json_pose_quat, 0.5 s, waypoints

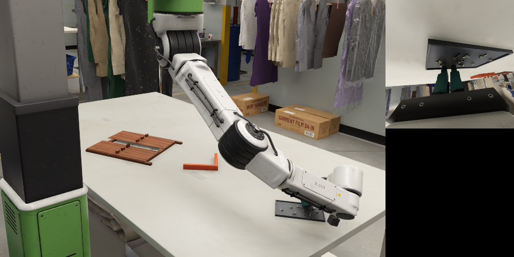R 626 -297 21, 28 69 -67, -92 38 0, 10. Base. Camera -409 -952 644, 61 72 -32, 77 -64 3
{"arm": {"position": [0.626, -0.297, 0.021], "rotation": [0.338, -0.508, 0.759, 0.226], "gripper": 0.010}, "base": [0.000, 0.000, 0.000]}

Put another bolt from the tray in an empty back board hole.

{"arm": {"position": [0.626, -0.297, 0.024], "rotation": [0.338, -0.508, 0.759, 0.225], "gripper": 0.000}}
